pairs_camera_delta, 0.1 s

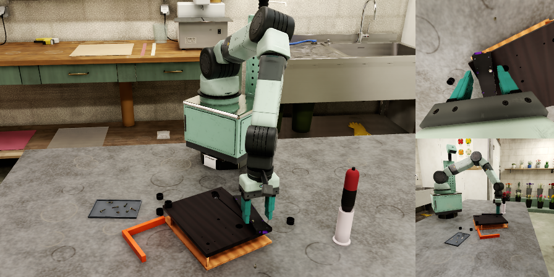R 134 209 1088, 0 91 41, -96 11 -25, 55. Camera 712, 0 -92 -40

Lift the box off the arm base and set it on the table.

position x=-1 y=+9 z=+4 rotation rx=+0.0 ry=+0.4 rz=+0.2 grip=+7
